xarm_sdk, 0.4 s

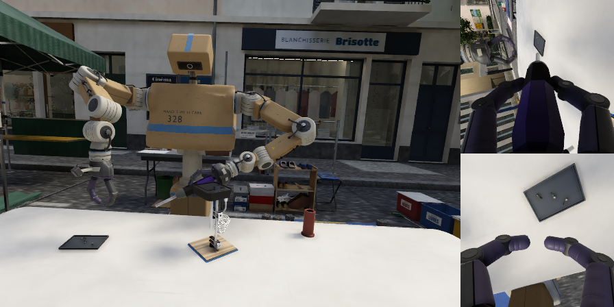R 457 -201 123, 0 0 -100, -40 -92 0, 16, tips 0 -17 130, 0 16 131. L 322 69 155, 41 -83 -38, -16 34 -93, 27, tips 0 23 145, 0 -20 146. Base. Camera 1156 225 409, -99 -3 -14, -4 100 4
right.set_servo_cartesian([457.1, -200.6, 122.8, 180.0, 0.2, -23.6])
right.set_gripper_position(108)
right.move_thumb(0.0, -16.7, 129.9)
right.move_index(0.0, 15.9, 130.6)
left.set_servo_cartesian([322.4, 68.7, 154.6, -112.1, 0.0, -154.0])
left.set_gripper_position(182)
left.move_thumb(0.0, 23.1, 145.5)
left.move_index(0.0, -20.4, 145.5)
base.move(0.0, 0.0, 0.0)

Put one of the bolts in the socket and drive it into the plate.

right.set_servo_cartesian([456.9, -200.7, 122.9, 180.1, 0.2, -23.6])
right.set_gripper_position(107)
right.move_thumb(0.0, -16.6, 129.9)
right.move_index(0.0, 15.9, 130.2)
left.set_servo_cartesian([322.0, 68.8, 155.7, -112.1, 0.1, -154.0])
left.set_gripper_position(83)
left.move_thumb(0.0, -2.9, 134.5)
left.move_index(0.0, 16.0, 126.6)
base.move(0.3, -34.2, 0.0)
